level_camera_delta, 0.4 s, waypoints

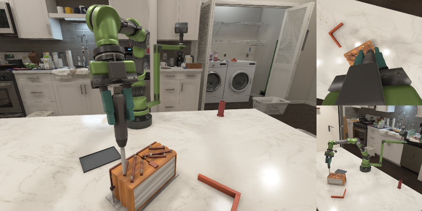R -85 140 320, 17 94 -30, -86 0 -51, 33. Camera 417, 0 33 94, 100 0 0

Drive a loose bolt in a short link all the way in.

R500496500500496500490
